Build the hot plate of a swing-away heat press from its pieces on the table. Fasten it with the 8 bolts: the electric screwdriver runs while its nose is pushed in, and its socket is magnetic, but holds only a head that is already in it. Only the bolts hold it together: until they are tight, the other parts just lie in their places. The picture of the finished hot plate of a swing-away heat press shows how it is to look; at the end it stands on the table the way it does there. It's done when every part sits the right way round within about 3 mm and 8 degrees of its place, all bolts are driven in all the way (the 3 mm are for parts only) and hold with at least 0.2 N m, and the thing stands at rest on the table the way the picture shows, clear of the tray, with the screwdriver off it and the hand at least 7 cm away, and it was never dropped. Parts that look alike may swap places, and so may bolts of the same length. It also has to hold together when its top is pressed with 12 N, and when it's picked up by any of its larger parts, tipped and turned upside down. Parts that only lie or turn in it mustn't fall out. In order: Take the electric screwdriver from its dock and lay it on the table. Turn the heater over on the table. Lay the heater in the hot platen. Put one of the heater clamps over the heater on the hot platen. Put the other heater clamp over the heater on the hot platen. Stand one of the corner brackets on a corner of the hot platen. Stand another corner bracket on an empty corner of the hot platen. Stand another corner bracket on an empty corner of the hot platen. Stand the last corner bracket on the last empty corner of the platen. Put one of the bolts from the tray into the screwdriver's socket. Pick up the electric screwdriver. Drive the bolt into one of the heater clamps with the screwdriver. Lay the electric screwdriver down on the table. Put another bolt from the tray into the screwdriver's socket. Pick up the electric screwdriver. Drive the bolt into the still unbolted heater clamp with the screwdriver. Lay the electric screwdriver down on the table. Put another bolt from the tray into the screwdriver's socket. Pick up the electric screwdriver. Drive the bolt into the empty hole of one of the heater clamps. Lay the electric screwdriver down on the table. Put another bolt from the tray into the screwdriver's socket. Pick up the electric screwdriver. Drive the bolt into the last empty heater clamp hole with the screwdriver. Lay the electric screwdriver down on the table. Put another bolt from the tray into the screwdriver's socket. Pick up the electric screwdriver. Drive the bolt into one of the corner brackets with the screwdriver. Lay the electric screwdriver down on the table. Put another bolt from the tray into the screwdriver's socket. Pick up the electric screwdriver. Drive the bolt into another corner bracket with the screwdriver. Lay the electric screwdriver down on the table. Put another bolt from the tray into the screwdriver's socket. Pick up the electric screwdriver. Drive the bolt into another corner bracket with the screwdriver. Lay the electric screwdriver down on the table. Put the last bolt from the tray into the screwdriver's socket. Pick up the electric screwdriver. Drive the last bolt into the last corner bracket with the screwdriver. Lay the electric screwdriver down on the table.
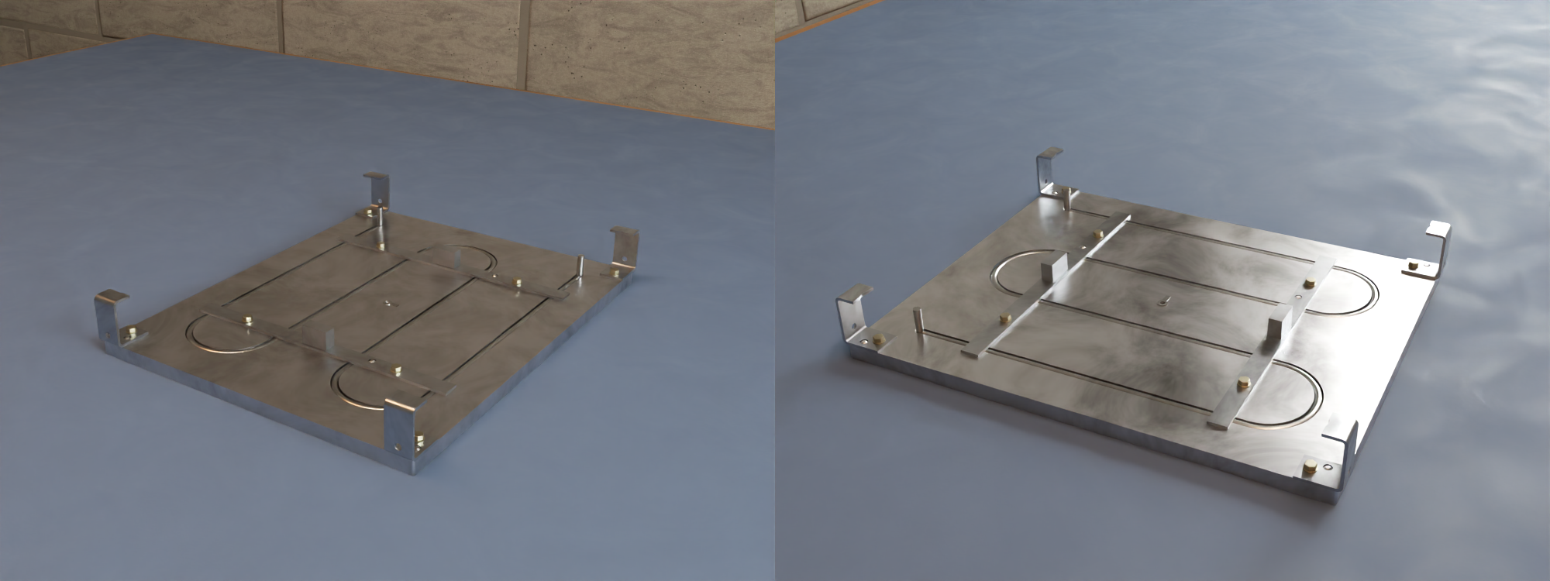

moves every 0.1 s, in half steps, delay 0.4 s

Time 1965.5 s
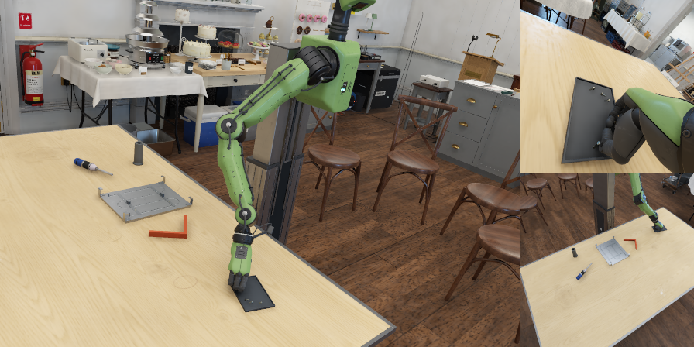C524 R519726539500600501494501400000t518538607i519556608m507544574r490540566e496624607

Rt501503498i501497498m500500497r500500497
Rt501502498
Ri501496498m500500497r500500497
Rm500500497r500500497
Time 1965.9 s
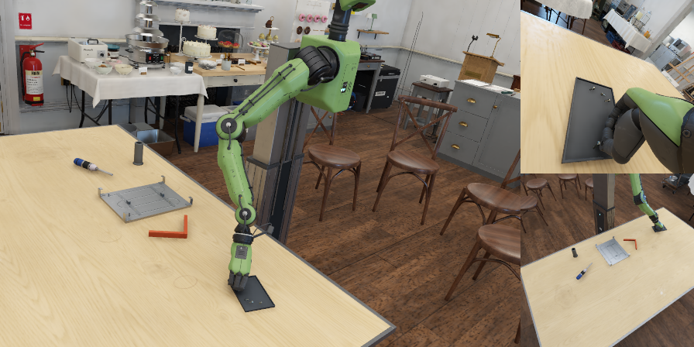C524 R519725539500600501494501400000t518539607i519553608m507544574r490540566e496624607

Rm500500497
Rm500500497r500500497
Rm500500497r500501497
Rm500500497
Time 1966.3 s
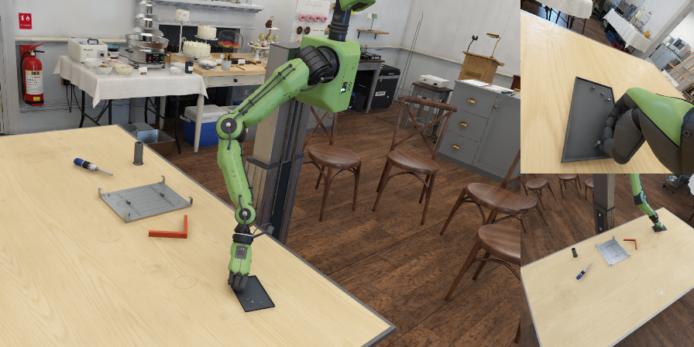C524 R519726539500600501494501400000t518539606i520552607m507544571r490540563e496624607

R500496500m500500497r500501498
R500492500r500501499
R500486500
R500484500
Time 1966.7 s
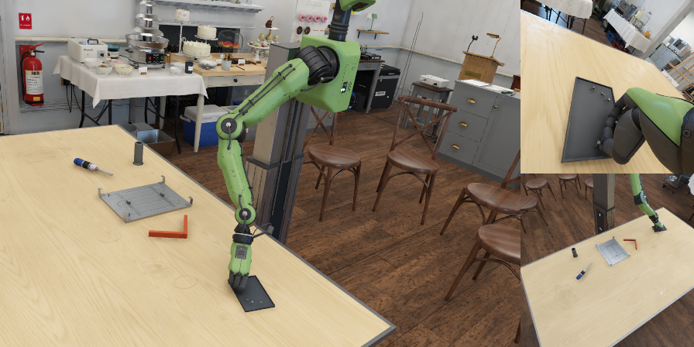C524 R519726539500600501494501400000t518539606i520552607m507544568r490541559e496624607

R500486500
R502490500
R502494500
hold
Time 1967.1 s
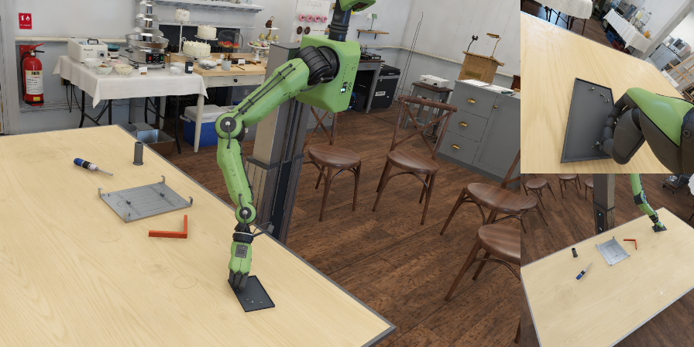C524 R519724539500600501494501400000t518539606i520552608m507544565r490542558e495623606

hold
hold
hold
hold
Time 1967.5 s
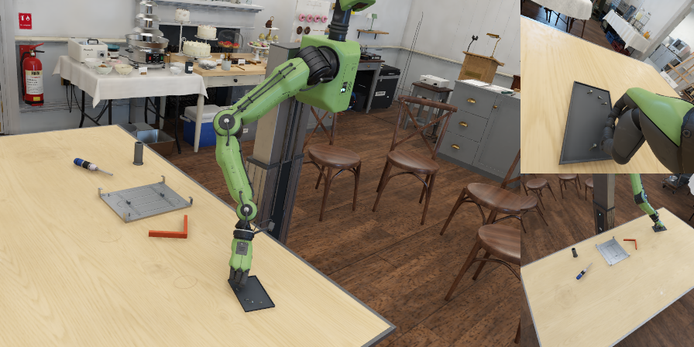C524 R519722539500600501494501400000t518539606i520552608m507544565r490542558e493621606

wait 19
Ri500496497
hold
hold
hold
hold
hold
